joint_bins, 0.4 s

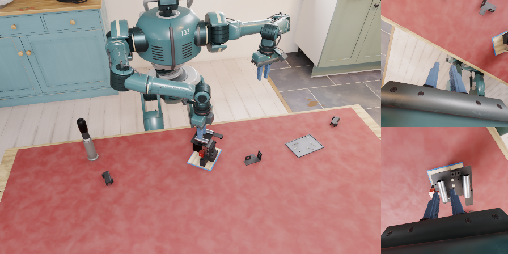R joints 92 1 -101 79 -85 80 22, 441 70 147, -1 0 -100, -82 57 1, 24. L joints 102 99 -81 134 103 -106 52, 261 379 274, 0 0 -100, 26 -96 0, 24. Torso joints 382. Base. Camera 1342 -122 1029, -73 12 -68, 17 99 -1

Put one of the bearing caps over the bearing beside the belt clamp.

128 129 128 129 128 128 128 56 128 127 129 129 129 127 130 56 128 128 167 128
